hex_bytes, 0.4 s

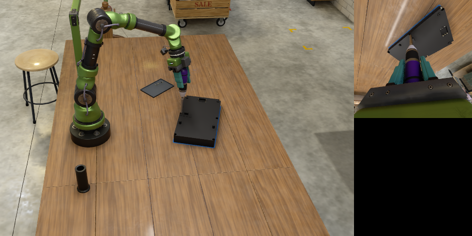R 56 934 1464, 24 96 -17, 60 0 80, 39. Camera 1902, 2 61 79, 100 -3 0

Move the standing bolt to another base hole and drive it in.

7CD7E9777800800800B00
